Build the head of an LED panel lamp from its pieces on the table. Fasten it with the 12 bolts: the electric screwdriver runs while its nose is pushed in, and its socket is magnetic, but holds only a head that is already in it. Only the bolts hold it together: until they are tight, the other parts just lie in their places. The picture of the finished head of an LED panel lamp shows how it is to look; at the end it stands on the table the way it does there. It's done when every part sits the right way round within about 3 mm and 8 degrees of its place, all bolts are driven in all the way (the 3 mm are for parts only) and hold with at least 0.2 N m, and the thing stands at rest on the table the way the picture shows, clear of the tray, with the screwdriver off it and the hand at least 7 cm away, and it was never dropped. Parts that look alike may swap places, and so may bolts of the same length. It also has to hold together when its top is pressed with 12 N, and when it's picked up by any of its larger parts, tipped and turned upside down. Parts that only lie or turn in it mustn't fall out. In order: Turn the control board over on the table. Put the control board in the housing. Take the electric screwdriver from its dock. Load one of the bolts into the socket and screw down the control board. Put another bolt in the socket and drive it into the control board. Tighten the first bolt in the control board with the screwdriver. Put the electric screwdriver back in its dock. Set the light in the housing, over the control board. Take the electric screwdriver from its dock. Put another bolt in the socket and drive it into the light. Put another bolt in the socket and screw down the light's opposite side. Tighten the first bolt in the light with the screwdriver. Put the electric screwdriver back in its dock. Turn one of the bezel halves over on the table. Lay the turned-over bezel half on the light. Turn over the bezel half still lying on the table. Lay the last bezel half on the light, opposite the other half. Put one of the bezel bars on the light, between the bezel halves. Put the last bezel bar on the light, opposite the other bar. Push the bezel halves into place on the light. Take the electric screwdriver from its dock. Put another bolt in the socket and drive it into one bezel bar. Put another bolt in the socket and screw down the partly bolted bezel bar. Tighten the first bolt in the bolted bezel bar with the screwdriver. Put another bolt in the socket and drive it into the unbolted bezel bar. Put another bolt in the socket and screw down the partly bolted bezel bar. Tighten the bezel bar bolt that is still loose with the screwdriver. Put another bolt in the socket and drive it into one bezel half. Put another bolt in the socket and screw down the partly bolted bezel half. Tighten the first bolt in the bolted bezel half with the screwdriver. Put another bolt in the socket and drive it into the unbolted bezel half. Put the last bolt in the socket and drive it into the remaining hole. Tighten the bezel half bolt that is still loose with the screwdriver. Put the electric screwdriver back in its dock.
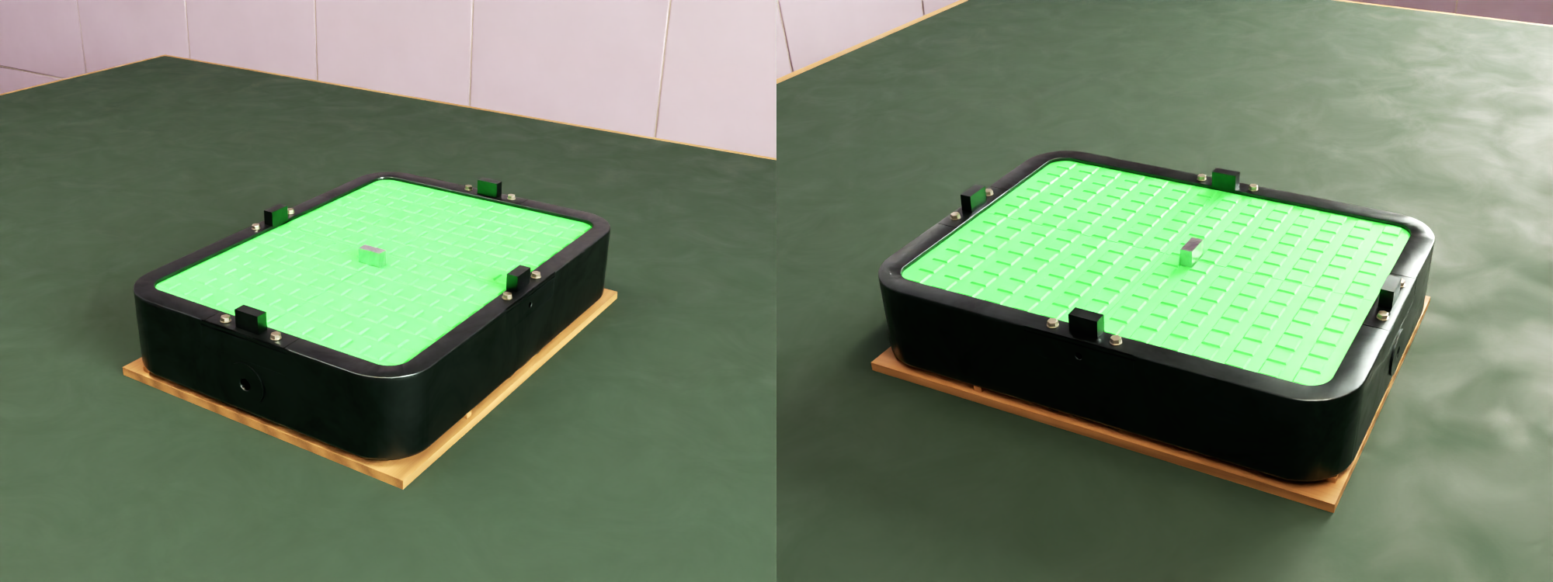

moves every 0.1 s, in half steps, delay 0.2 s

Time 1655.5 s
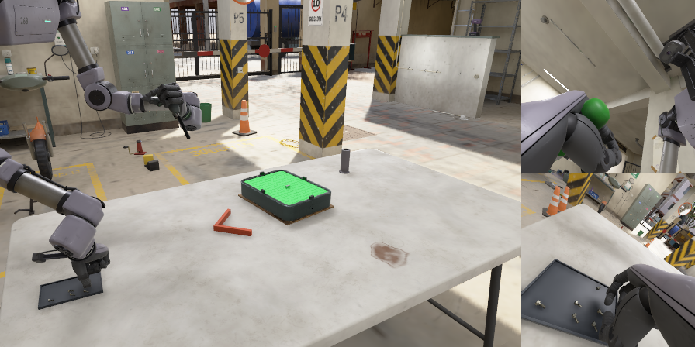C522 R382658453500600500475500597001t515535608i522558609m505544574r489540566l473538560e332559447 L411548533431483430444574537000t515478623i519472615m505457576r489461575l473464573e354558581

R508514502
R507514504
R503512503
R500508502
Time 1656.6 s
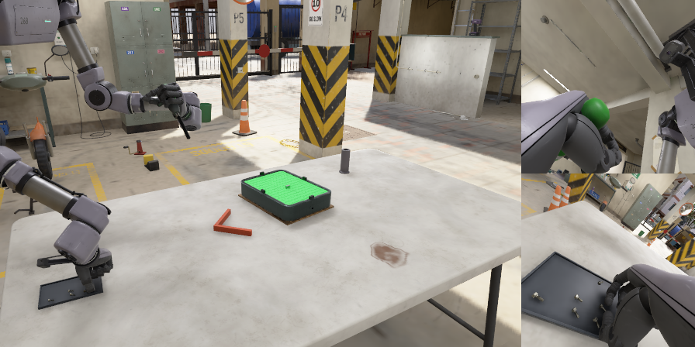C522 R383661454500600500474500597001t515535608i522558609m505544574r489540566l473538560e337559449 L411548533431483430444574537000t515478623i519472615m505457576r489461575l473464573e354558581

hold
R500502500
hold
R502502500
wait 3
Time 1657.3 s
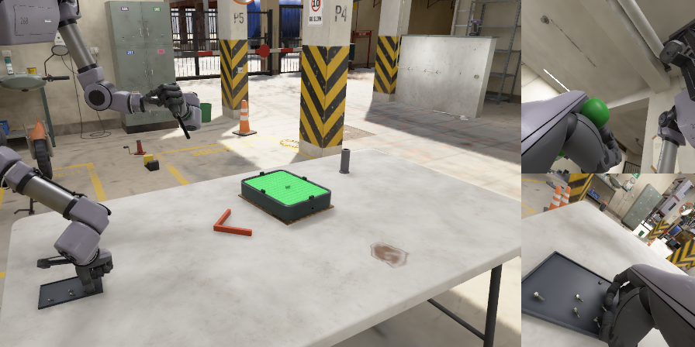C522 R384662454500600500474500597001t515535608i522558609m505544574r489540566l473538560e338559449 L411548533431483430444574537000t515478623i519472615m505457576r489461575l473464573e354558581

hold
Rt500500501
hold
hold
R500502500
hold
hold
hold
hold
hold
hold
Rt500499501
hold
hold
hold
Rt500498501
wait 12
R496500499
R494502499
R495502497
R494502499
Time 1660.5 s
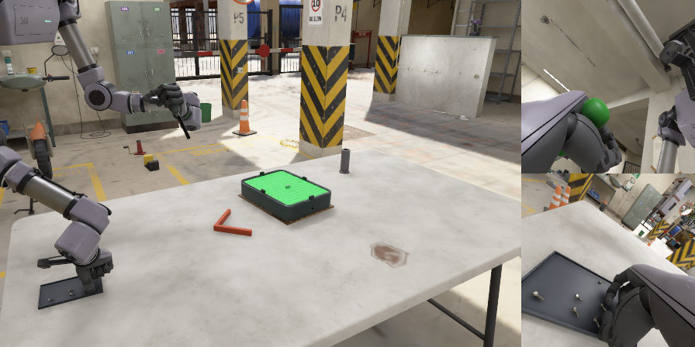C522 R383662454500600500474500597001t515534608i522558609m505544574r489540566l473538560e337559449 L411548533431483430444574537000t515478623i519472614m505457576r489461575l473464573e354558581

R494502499
Rt500500501i500499501
Rt500504500i499496500 Li499515486
R500500500t500505500i499495500
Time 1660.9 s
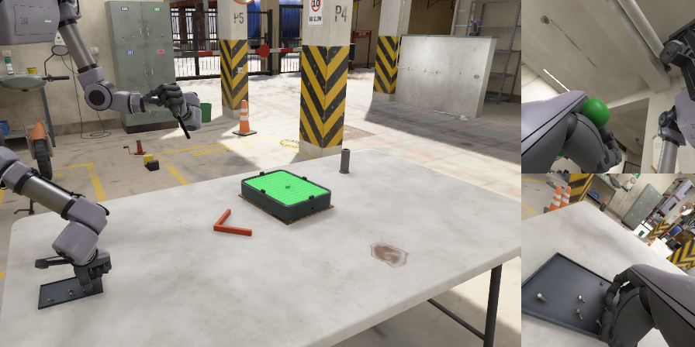C522 R382662453500600500474500597001t515535608i522558609m505544574r489540566l473538560e336559449 L411548533431483430444574537000t515478623i519472614m505457576r489461575l473464573e354558581

Ri499495500
Rt500503500i499496500
R502502500t500503500
Rt500499500i500499500
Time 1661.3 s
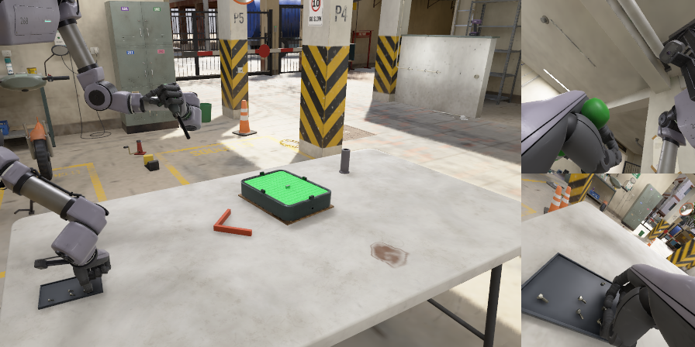C522 R382662453500600500474500597000t515539608i521552610m505544574r489540566l473538560e336559449 L411548533431483430444574537000t515478623i519472614m505457576r489461575l473464573e354558581

Rt501501499i500497498m500500499r500500499l500500499
Rt501504498i500495497m500500497r500500497l500500497
R500502500
Rm500500497r500500497l500500498
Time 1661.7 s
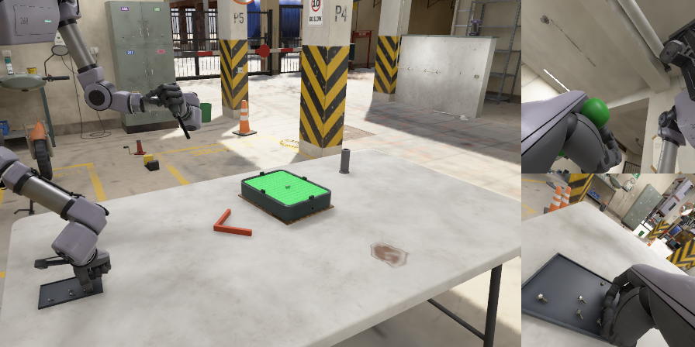C522 R382662453500600500474500597000t515539608i521551609m505544574r489540565l473538559e336559449 L411548533431483430444574537000t515478623i519472614m505457576r489461575l473464573e354558581

Rm500500497r500500497l500500498
Rt501502499i500496498m500500497l500500498
Rm500500497r500501497l500500498
Rm500500497l500500498
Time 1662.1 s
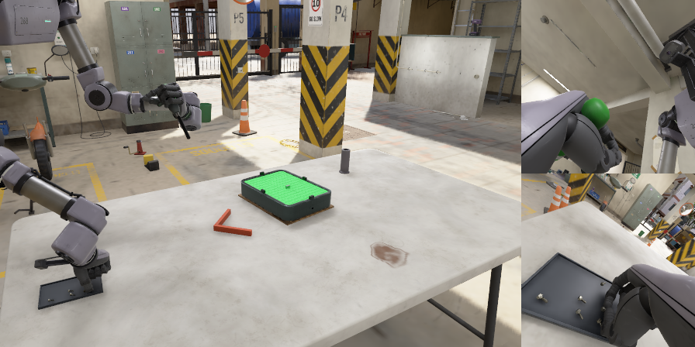C522 R382662453500600500474500597000t515540607i521551609m505544569r489540561l473538556e336559449 L411548533431483430444574537000t515478623i519472614m505457576r489461575l473464573e354558581

Rm500500497l500501498
Rt501503499r500501499
hold
hold
